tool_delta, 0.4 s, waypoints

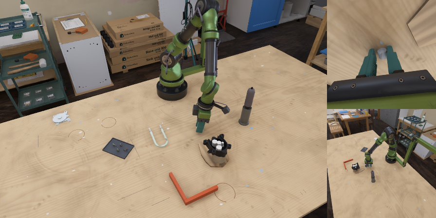R 129 762 761, -13 99 0, -9 -1 -100, 26. Camera 783, -3 65 76, 100 4 0

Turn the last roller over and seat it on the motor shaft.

R505501502499455499500
